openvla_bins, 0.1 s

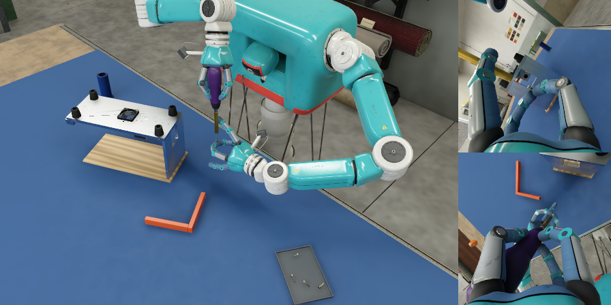R -34 -149 1111, -3 96 28, 75 -16 64, 24, tips 0 -22 121, 16 0 118, 0 15 118, -20 0 120. L -39 -27 1211, -76 -44 48, 63 -32 71, 0, tips 0 5 110, 75 0 122, 0 -5 111, -75 0 122. Base. Camera 910, 1 -75 -66

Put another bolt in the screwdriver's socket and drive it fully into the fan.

128 128 128 128 128 128 18 128 128 128 128 128 128 128 128 128 128 128 128 128 128 128 128 128 128 1 128 128 128 128 128 128 128 128 128 128 128 128 128 128 128
